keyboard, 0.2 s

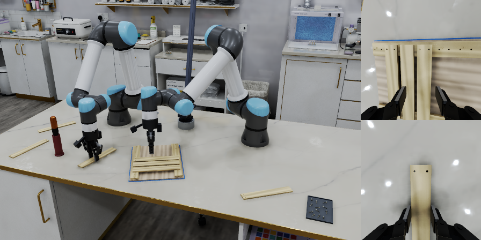R -448 877 1534, 0 100 0, -79 0 61, 36. L -154 825 1510, 1 98 -18, -8 18 98, 56. Camera 905, -1 41 91, 100 2 0

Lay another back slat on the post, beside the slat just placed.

R> d1 r15 x5 L> d19 r1 s11
